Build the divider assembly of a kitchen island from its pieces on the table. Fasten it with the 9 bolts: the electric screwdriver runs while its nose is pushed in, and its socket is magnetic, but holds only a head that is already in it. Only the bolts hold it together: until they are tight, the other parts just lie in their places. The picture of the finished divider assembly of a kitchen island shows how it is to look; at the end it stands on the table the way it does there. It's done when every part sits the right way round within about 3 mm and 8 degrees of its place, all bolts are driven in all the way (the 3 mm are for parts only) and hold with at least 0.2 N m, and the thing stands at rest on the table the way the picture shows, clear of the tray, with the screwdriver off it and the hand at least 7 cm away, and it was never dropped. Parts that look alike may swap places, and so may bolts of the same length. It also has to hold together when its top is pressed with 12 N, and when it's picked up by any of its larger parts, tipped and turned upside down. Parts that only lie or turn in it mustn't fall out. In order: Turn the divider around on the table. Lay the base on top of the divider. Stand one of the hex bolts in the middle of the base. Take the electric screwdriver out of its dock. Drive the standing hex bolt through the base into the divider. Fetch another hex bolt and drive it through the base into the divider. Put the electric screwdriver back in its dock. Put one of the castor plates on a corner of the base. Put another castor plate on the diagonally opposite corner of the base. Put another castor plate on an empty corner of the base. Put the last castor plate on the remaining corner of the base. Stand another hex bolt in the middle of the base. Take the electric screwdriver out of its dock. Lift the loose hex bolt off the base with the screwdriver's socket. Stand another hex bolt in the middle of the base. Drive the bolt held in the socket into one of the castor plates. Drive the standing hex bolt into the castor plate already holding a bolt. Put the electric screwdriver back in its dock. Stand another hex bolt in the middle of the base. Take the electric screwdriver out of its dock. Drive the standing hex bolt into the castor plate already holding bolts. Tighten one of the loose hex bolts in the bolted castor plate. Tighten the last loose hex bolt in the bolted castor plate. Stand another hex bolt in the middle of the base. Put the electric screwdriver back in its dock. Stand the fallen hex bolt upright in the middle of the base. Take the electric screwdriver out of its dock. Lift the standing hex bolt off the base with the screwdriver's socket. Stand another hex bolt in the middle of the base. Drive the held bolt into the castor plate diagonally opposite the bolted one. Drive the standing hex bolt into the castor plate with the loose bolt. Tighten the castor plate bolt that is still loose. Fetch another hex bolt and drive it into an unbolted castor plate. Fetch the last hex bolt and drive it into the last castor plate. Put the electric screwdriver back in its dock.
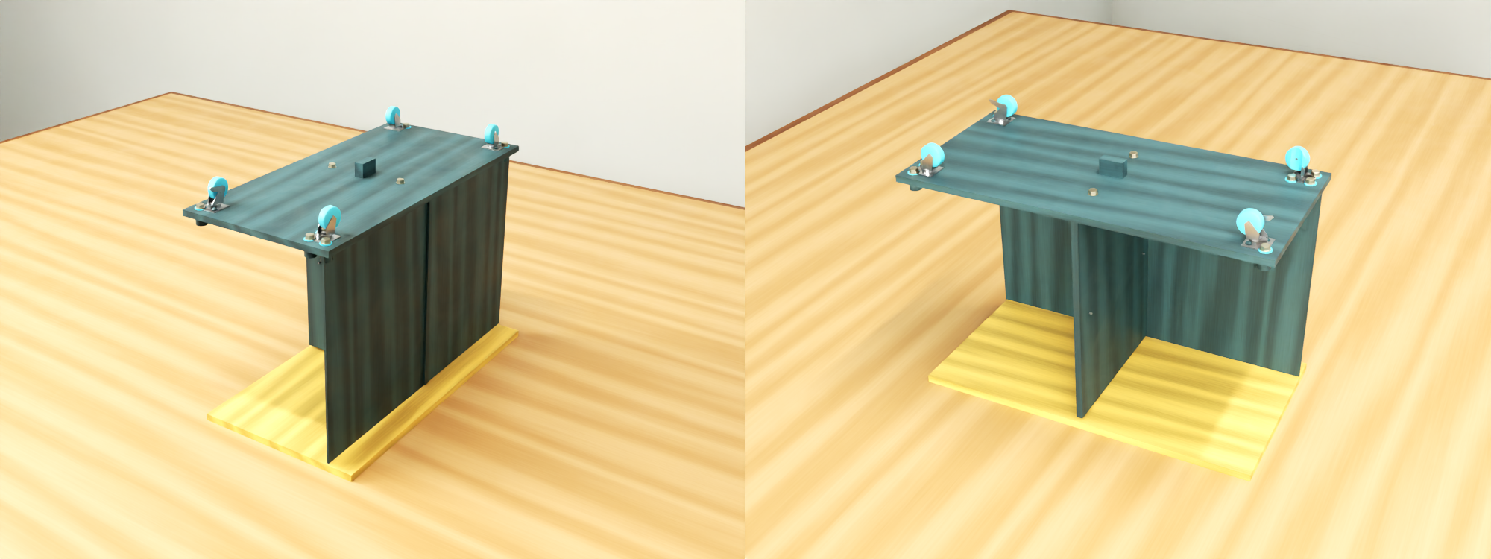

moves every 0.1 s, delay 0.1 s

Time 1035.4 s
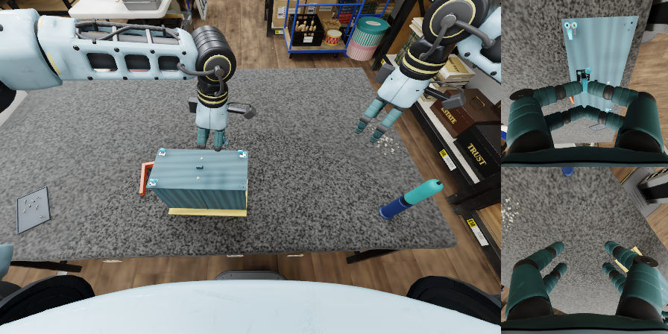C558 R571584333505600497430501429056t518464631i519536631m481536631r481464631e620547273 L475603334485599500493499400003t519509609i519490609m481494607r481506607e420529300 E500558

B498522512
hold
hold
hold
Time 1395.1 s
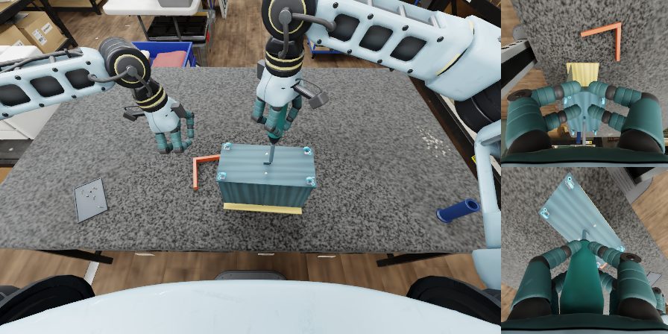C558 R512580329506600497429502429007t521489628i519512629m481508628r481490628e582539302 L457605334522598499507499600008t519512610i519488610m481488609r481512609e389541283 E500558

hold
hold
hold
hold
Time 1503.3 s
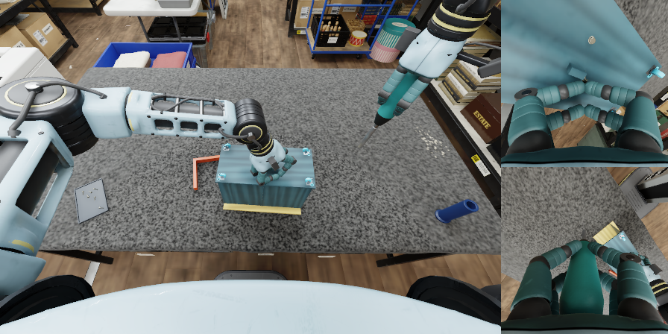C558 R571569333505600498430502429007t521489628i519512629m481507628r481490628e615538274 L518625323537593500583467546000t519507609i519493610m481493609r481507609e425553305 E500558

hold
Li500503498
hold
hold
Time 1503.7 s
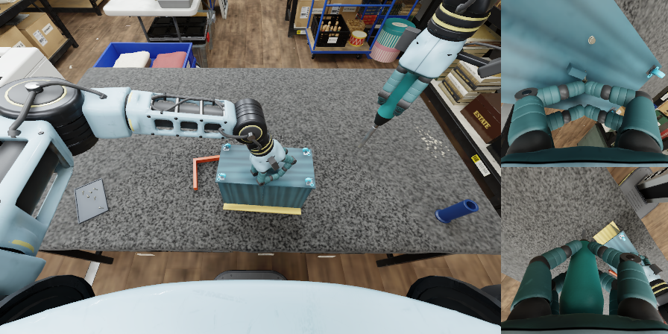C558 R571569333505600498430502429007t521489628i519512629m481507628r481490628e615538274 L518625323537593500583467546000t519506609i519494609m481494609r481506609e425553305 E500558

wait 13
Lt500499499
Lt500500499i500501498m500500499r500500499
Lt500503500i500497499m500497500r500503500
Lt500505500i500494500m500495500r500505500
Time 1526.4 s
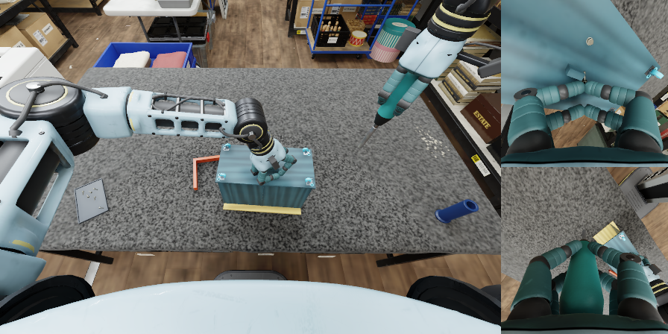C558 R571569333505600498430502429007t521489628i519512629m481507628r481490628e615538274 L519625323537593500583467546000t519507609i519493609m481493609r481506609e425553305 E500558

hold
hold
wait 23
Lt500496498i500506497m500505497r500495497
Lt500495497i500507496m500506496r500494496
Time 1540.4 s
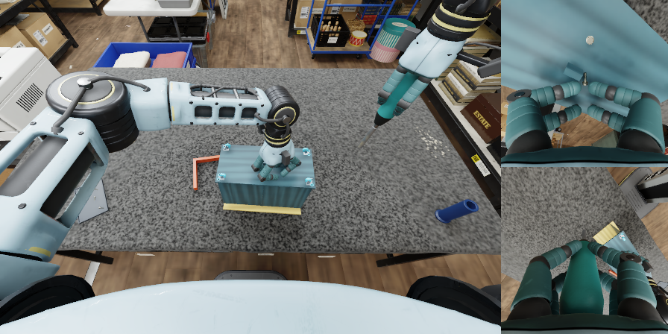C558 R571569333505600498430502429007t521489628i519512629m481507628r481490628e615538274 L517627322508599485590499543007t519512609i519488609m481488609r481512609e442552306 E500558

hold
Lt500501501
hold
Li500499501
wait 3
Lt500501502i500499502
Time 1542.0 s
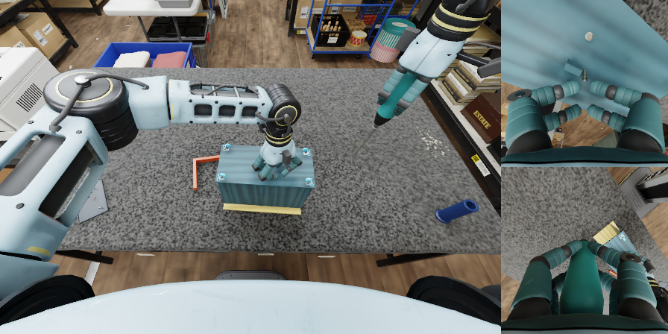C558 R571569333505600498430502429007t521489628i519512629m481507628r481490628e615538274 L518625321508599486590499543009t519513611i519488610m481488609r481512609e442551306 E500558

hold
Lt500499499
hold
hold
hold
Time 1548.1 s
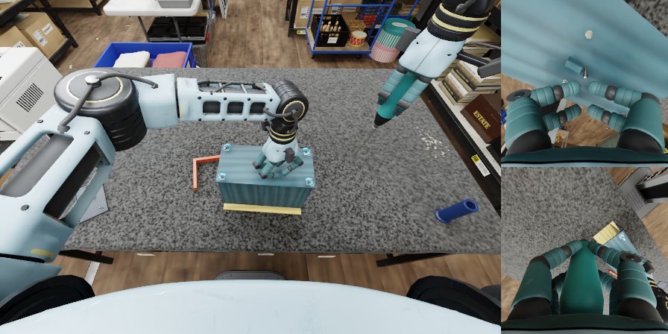C558 R571569333505600498430502429007t521489628i519512629m481507628r481490628e615538274 L517624321499598481591508540008t519512609i519488609m481488609r481512609e448551306 E500558

L498503500493506517500
L498502499495504513500
hold
hold
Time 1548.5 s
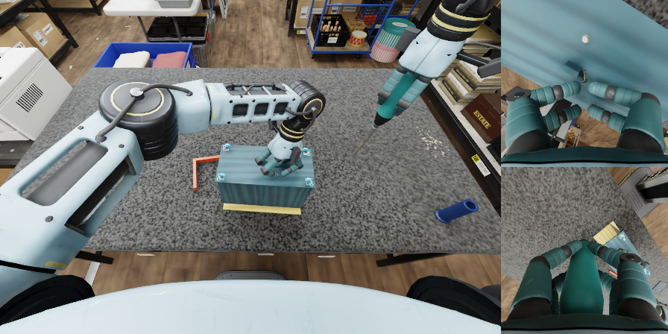C558 R571569333505600498430502429007t521489628i519512629m481507628r481490628e615538274 L516626321480594473590528533008t519512609i519488609m481488609r481512609e460553303 E500558

hold
hold
hold
hold
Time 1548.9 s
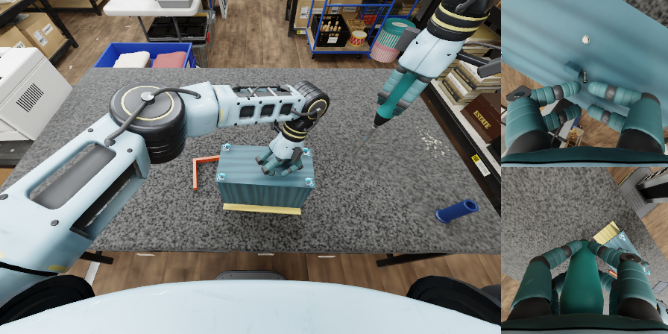C558 R571569333505600498430502429007t521489628i519512629m481507628r481490628e615538274 L515626321477594473589531532008t519512609i519488609m481488609r481512609e462553302 E500558

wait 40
L499499498
hold
hold
hold
hold
hold
hold
hold
hold
hold
hold
hold
hold
hold
L499500498
hold
hold
hold
hold
hold
hold
hold
hold
hold
hold
hold
hold
hold
hold
hold
hold
hold
hold
hold
hold
hold
hold
hold
hold
hold
hold
hold
hold
L498499499
hold
hold
hold
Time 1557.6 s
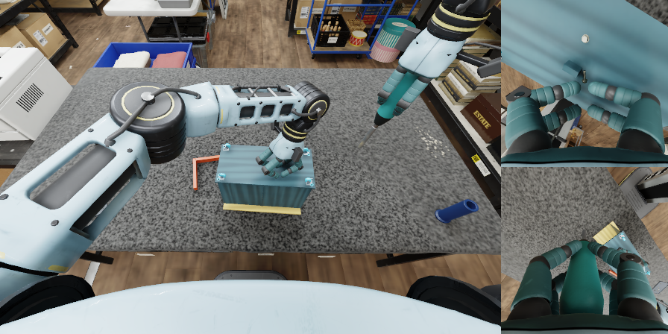C558 R571569333505600498430502429007t521489628i519512629m481507628r481490628e615538274 L516626321477594473589531532008t519512609i519488609m481488609r481512609e462553302 E500558

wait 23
Lt500495500i500505500m500505500r500495500
hold
Lt500495500i500505500m500505500r500495500
Lt500495500i500505500m500505500r500495500
Lt500499500i500502499m500502499r500498499
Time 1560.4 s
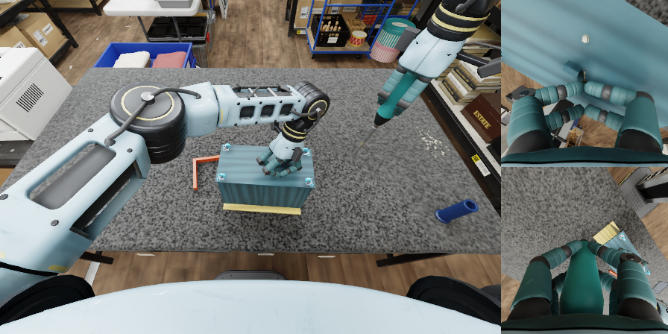C558 R571569333505600498430502429007t521489628i519512629m481507628r481490628e615538274 L516626321477594473589531532000t519507609i519492609m481493609r481507609e462553302 E500558

Lt500498499i500503498m500503498r500497498
Lt500498498m500503497r500496497
Li500503498m500503498
Lt500498499r500497498
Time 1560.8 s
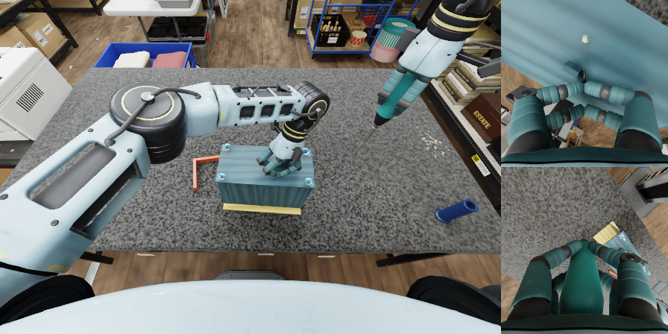C558 R571569333505600498430502429007t521489628i519512629m481507628r481490628e615538274 L516626321477594473589531532000t519506609i519493609m481494609r481506609e462553302 E500558

hold
hold
hold
hold
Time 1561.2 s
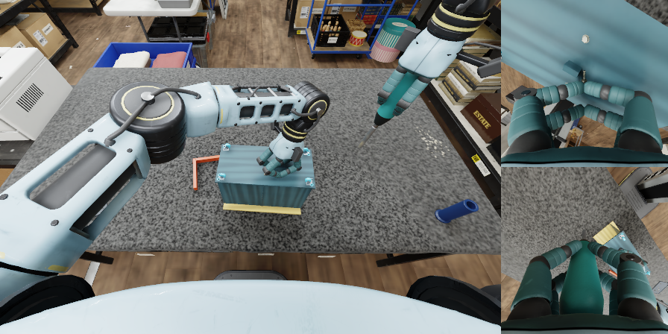C558 R571569333505600498430502429007t521489628i519512629m481507628r481490628e615538274 L516626321477594473589531532000t519506609i519493609m481494609r481506609e462553302 E500558

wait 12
Lt500497498i500505497m500505497r500495497
Lt500496497i500507496m500507496r500494496
hold
L499498498
L498496498
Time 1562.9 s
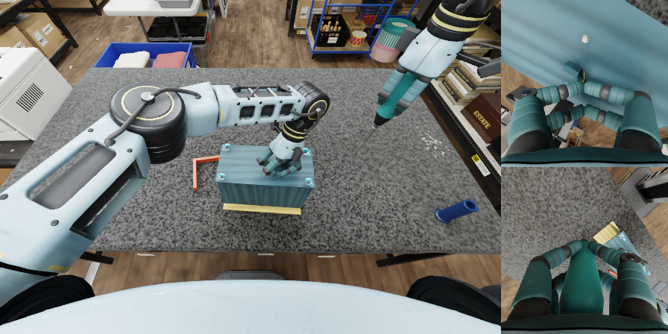C558 R571569333505600498430502429007t521489628i519512629m481507628r481490628e615538274 L516626321477594473589531532000t519506609i519493609m481494609r481506609e462553302 E500558

L498493498
L499490497
L500488495
L502486490
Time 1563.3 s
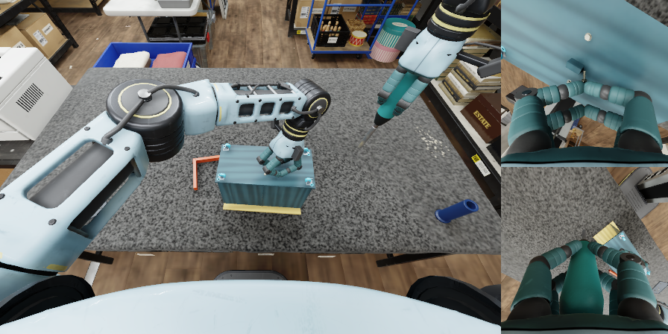C558 R571569333505600498430502429007t521489628i519512629m481507628r481490628e615538274 L516624321477594473589531532000t519506609i519493610m481495609r481506609e462553302 E500558

L504486485
L505489483
hold
L501496493
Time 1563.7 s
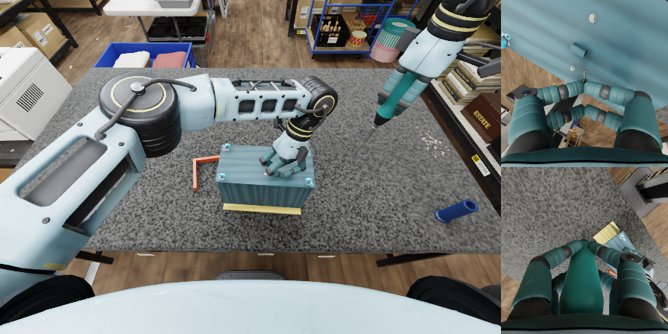C558 R571569333505600498430502429007t521489628i519512629m481507628r481490628e615538274 L517620317477594473589531532000t519506609i519493610m481495609r481506609e461550303 E500558

hold
hold
L499499498
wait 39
L498499500499496498500
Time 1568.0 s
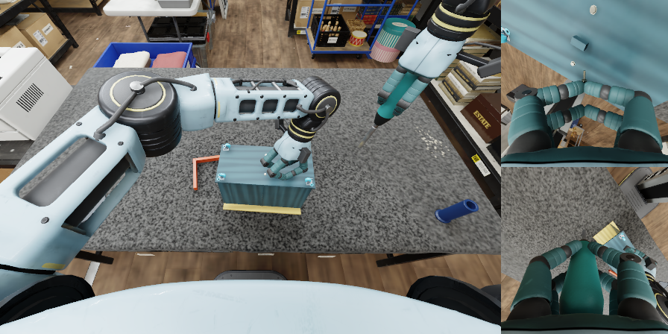C558 R571569333505600498430502429007t521489628i519512629m481507628r481490628e615538274 L518619316477594473589531532000t519506609i519493610m481495609r481506609e461550303 E500558

L498498502498490496500
L498497506496482493500
L498497509495475490500
L498496511495468486500
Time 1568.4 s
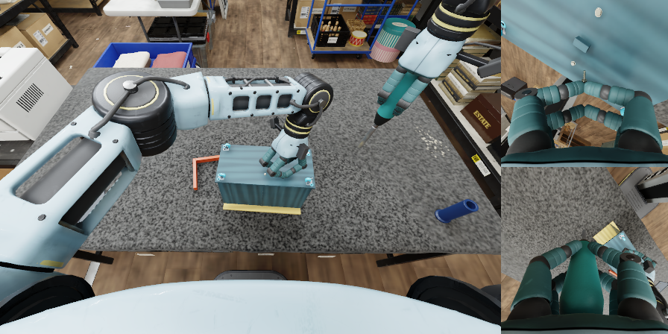C558 R571569333505600498430502429007t521489628i519512629m481507628r481490628e614538274 L518619317485594468586528542000t519506609i519493610m481495609r481506609e459550304 E500558

L498496513496463484500
L498495514497459482500
L498494514498458482500
L498494513500457481500
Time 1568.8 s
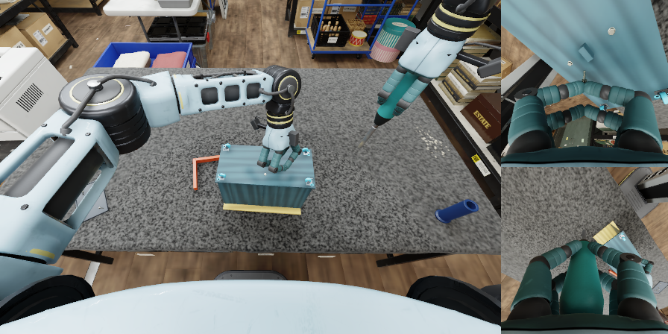C558 R571569333505600498430502429007t521489628i519512629m481507628r481490628e615538274 L519618321515592465567517572000t519506609i519494610m481495609r481506609e446553306 E500558

L498495511502458481500
L499495510504461483500e450500494
L499495509505465485500
L500495507504472488500
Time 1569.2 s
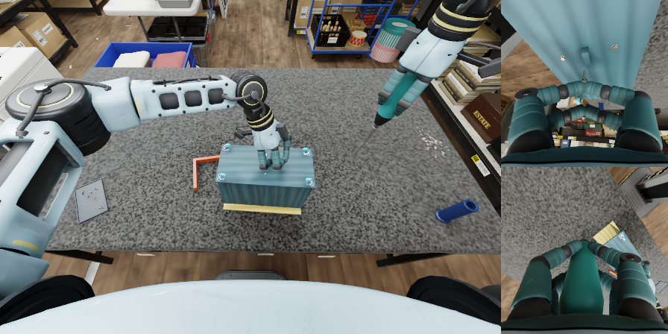C558 R571568333505600498430502429007t521489628i519512629m481507628r481490628e615538274 L521616327545587481530505595000t519506609i519494610m481495609r481506609e428554305 E500558

L499496505503479490500i500506495
L499497502502487493500
hold
L499498499501497498500
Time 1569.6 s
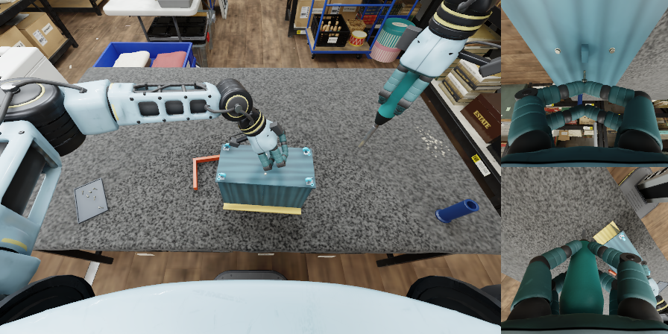C558 R571568333505600498430502429007t521489628i519512629m481507628r481490628e615538274 L521615329556583496508500600000t519506609i519494609m481495609r481506609e420552303 E500558

L499499499
hold
L499499499500500500500
hold
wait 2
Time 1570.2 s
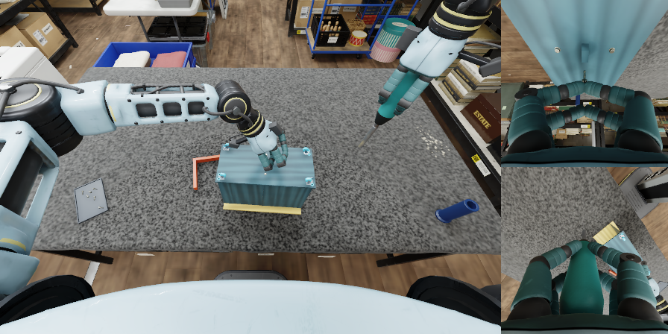C558 R571568333505600498430502429007t521489628i519512629m481507628r481490628e615538274 L521615329557582497507499600000t519506609i519494609m481495609r481506609e419552303 E500558

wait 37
L499500499500500498500
L501503498499500488500
L503506498499500479500
L500509499499499477500
L497508499499499480500
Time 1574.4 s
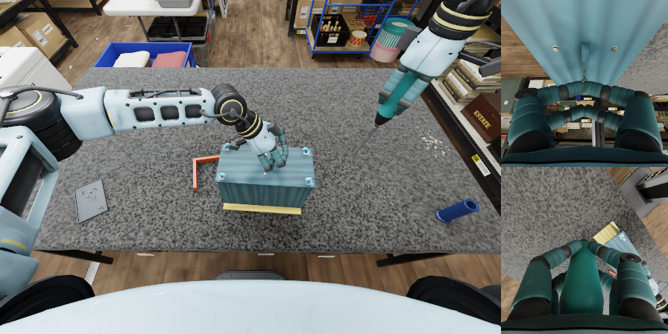C558 R571568333505600498430502429007t521489628i519512629m481507628r481490628e615538274 L522615329564577496507499600000t519506609i519494609m481495609r481506609e416556302 E500558

L493506499
L493503499
L494500499500500503500
L495498499501500509500
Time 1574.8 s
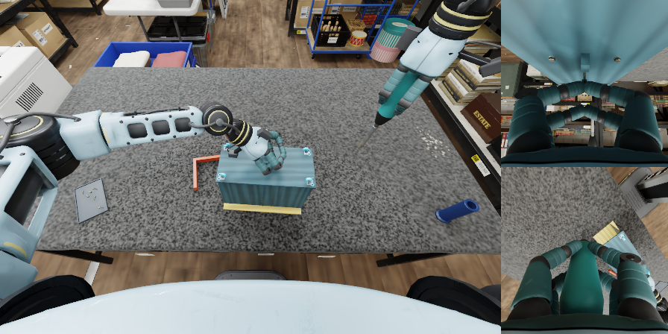C558 R571568333505600498430502429007t521489628i519512629m481507628r481490628e615538274 L522617329576565496506499600000t519506609i519494609m481495609r481506609e411564298 E500558

L495497500501500511500
L495498500501500510500
L495498500
L495499499
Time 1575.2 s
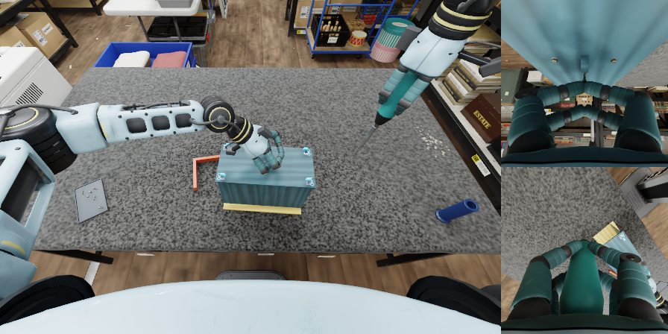C558 R571568333505600498430502429007t521489628i519512629m481507628r481490628e615538274 L520617330570572496506499600000t519506609i519494609m481495609r481506609e412560300 E500558

L496499498500500502500
hold
L499500498
hold
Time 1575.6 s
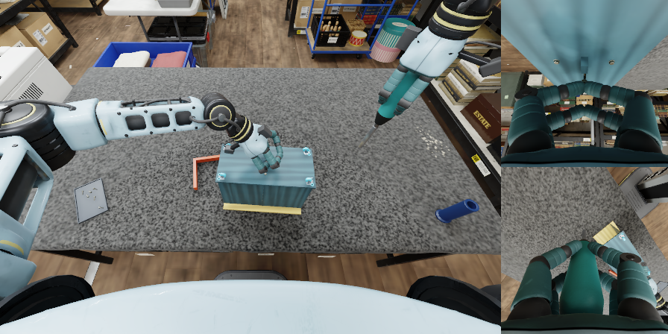C558 R571568333505600498430502429007t521489628i519512629m481507628r481490628e615538274 L519617330567574497506499600000t519506609i519494609m481495609r481506609e413559300 E500558

L500500499
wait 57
L499500498
L499501498
L499502498
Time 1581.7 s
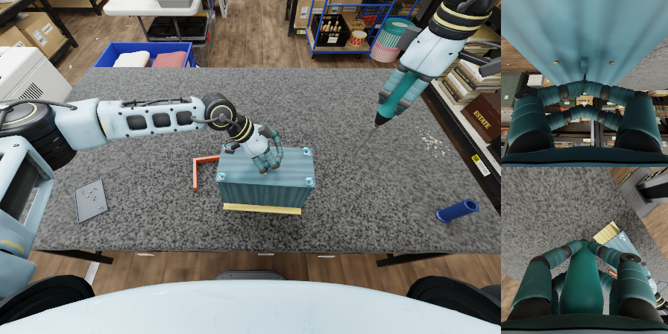C558 R571568333505600498430502429007t521489628i519512629m481507628r481490628e615538274 L520617330567574496506499600000t519506609i519494609m481495609r481506609e413559300 E500558

L499502498
L499502499
L499502499
L499502499
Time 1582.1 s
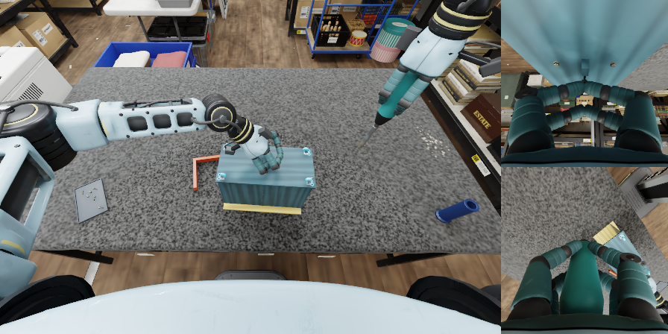C558 R571568333505600498430502429007t521489628i519512629m481507628r481490628e615538274 L520618330567574496506499600000t519506609i519494609m481495609r481506609e413559300 E500558

L499502498
L499502498
L499502498
hold
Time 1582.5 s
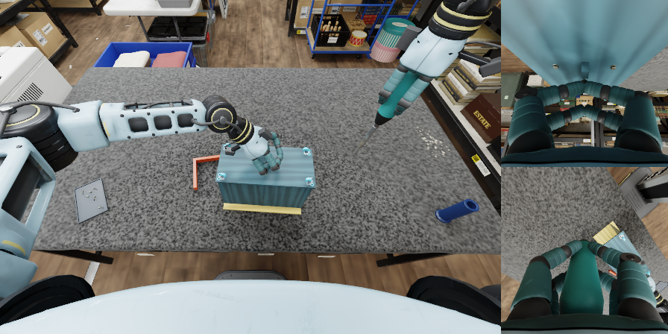C558 R571568333505600498430502429007t521489628i519512629m481507628r481490628e615538274 L520619330567574496506499600000t519506609i519494609m481495609r481506609e413559300 E500558

L499500499
hold
hold
hold
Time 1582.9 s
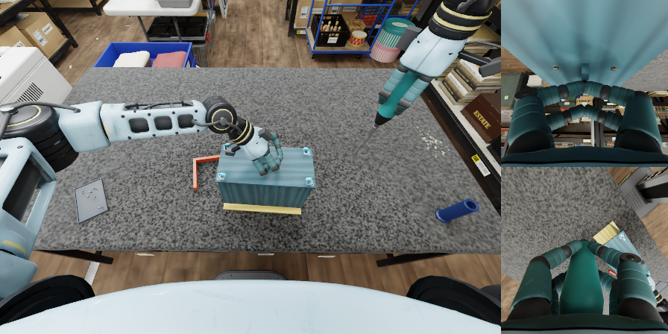C558 R571568333505600498430502429007t521489628i519512629m481507628r481490628e615538274 L520619330567574496506499600000t519506609i519494609m481495609r481506609e413560300 E500558

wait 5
L498500499
hold
hold
hold
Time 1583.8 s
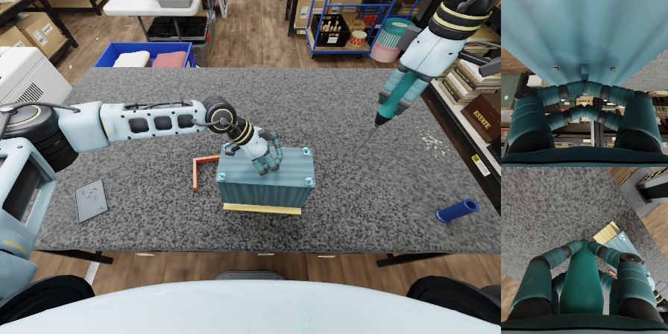C558 R571568333505600498430502429007t521489628i519512629m481507628r481490628e615538274 L520619330567574496506499600000t519506609i519494609m481495609r481506609e413560300 E500558

hold
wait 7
L500499499
hold
hold
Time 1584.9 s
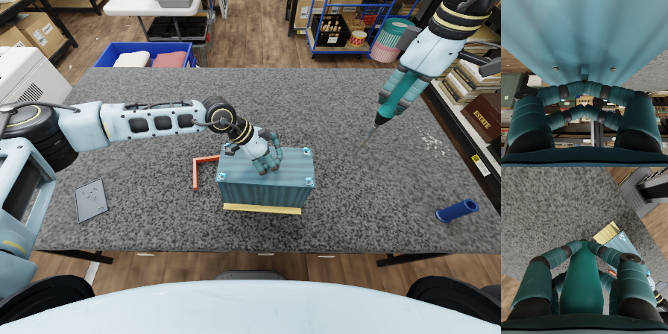C558 R571568333505600498430502429007t521489628i519512629m481507628r481490628e615538274 L520619330567574496506499600000t519506609i519494609m481495609r481506609e413560300 E500558

L499499498
hold
hold
hold
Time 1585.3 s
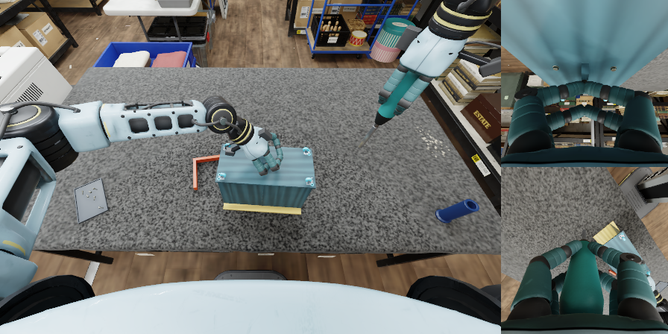C558 R571568333505600498430502429007t521489628i519512629m481507628r481490628e615538274 L520619330567574496506499600000t519506609i519494609m481495609r481506609e413560300 E500558

L499499499
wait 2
Lt500498499i500504498m500503498r500496498
Lt500499500i500501500m500500499r500499500
Lt500504500i500496500m500495500r500504500
Lm500496500
hold
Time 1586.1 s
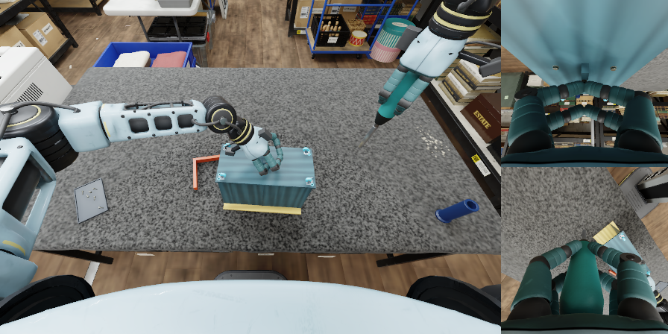C558 R571568333505600498430502429007t521489628i519512629m481507628r481490628e615538274 L520619330567574496506499600000t519506609i519493610m481493609r481507610e413560300 E500558

hold
hold
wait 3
L498498499
L497496498
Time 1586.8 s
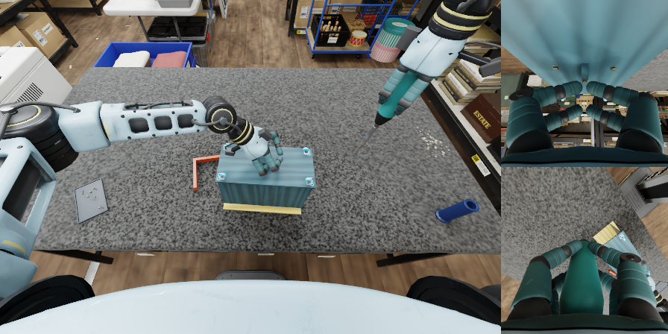C558 R571568333505600498430502429007t521489628i519512629m481507628r481490628e615538274 L520619330567574496506499600004t519510609i519490609m481490609r481510609e413560300 E500558

L495491498
L494485498
L496482498500500502500t500501500r500501500
L499485498501500509500
